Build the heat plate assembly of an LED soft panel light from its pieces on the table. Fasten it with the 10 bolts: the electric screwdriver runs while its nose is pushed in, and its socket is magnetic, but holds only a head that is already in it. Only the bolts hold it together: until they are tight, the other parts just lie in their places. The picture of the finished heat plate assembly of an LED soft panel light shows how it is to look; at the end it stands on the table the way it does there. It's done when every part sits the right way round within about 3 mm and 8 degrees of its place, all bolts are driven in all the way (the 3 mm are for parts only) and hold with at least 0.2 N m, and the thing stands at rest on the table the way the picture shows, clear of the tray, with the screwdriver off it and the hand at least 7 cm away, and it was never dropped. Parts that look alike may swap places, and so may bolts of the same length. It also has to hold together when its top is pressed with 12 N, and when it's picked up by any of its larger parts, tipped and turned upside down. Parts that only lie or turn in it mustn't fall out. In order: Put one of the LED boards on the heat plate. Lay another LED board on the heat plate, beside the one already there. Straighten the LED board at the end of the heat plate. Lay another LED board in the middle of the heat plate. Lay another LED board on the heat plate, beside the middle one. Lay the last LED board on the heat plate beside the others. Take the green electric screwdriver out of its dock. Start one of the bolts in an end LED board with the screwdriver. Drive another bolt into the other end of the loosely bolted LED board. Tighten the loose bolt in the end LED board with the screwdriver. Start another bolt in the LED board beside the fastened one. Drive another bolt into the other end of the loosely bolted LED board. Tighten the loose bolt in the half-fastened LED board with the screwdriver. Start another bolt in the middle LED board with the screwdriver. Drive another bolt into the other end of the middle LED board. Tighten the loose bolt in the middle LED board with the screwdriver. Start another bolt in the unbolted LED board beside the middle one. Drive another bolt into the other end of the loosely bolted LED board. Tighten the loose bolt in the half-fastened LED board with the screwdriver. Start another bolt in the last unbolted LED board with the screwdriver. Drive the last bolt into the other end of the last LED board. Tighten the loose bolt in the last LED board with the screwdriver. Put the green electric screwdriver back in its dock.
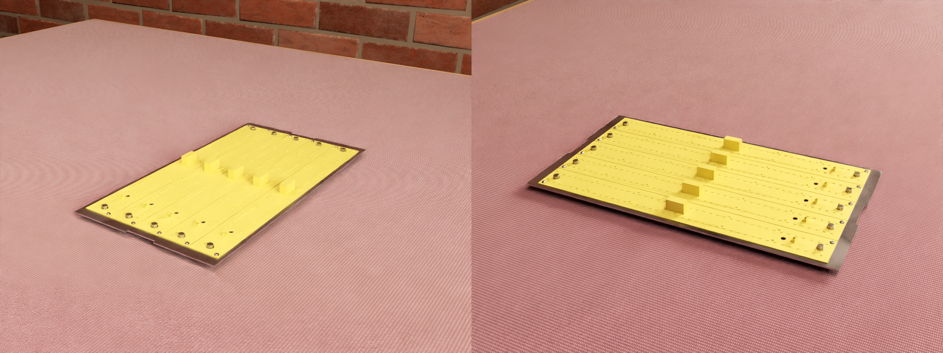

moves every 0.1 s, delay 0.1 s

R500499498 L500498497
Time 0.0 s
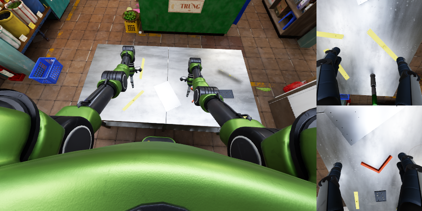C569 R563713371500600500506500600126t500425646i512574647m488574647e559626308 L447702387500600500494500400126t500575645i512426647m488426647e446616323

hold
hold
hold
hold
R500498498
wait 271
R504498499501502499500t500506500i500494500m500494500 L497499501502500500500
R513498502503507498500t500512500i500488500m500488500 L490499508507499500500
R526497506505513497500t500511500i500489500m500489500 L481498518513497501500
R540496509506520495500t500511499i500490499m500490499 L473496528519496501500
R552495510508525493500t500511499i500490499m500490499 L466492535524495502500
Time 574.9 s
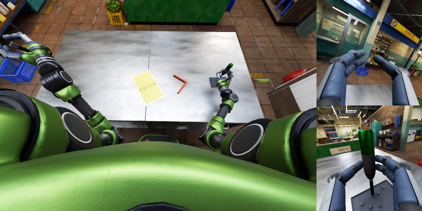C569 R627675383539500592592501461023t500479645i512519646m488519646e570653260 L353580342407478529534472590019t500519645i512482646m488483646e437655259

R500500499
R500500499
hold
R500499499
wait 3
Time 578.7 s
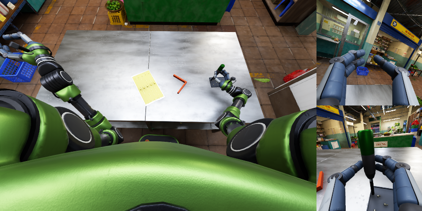C569 R614675382472500596596501528023t500479645i512519646m488519646e590642276 L353580342407478529534472590019t500519645i512482646m488483646e437655259

R500486498
R500485498
R500489498
hold
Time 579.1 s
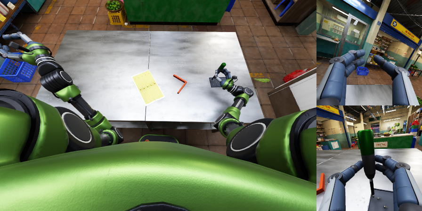C569 R614671381472500596596501528023t500479645i512519646m488519646e589643275 L353579342407478529534472590019t500519645i512482646m488483646e437655259

hold
hold
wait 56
R499496499500500499500
R496490499501499497500
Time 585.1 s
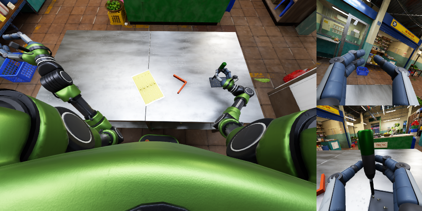C569 R614670381472500596596501528023t500479645i512519646m488519646e588644274 L353580342407478529534472590019t500519645i512482646m488483646e437655259

R492485499501499494500
R486488497503497488500
R482494495504496483500
R480501493504495480500
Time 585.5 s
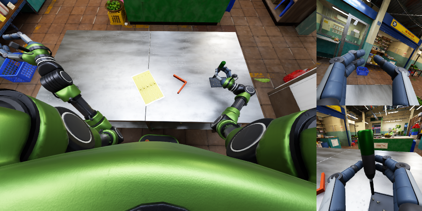C569 R611667381470501595595492530023t500479645i512519646m488519646e586645273 L353580342407478529534472590019t500519645i512482646m488483646e437655259

R480504492505494478500
R480506491505493478500
R480508491505492478500
R482508491505491478500
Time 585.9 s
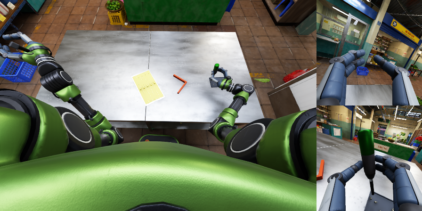C569 R604668378464504593588467535023t500479645i512519646m488519646e582647270 L353580342407478529534472590019t500519645i512482646m488483646e437655259

R483509491505491478500
R485509489505490478500
R486511488505490479500
R488512487505489479500
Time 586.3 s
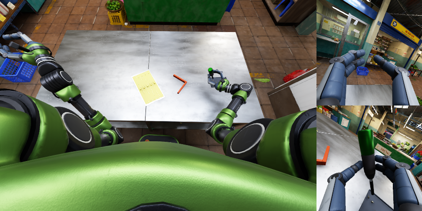C569 R598672375456509589572444541023t500479645i512519646m488519646e579649268 L353580342407478529534472590019t500519645i512482646m488483646e437655259

R489513488505489479500m500483494
R492513488504488479500t500520492
R493513487504488480500
R494513486504487480500
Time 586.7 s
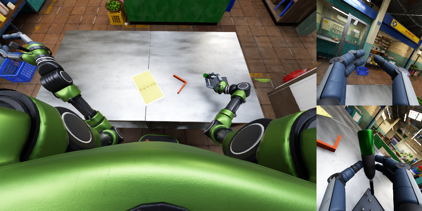C569 R595677372448515584553428545023t500479645i512519646m488519646e577650267 L353580342407478529534472590019t500519645i512482646m488483646e437655259

R495514486504487481500
R496514486503486481500
R498514487503486481500
R501514488503485481500
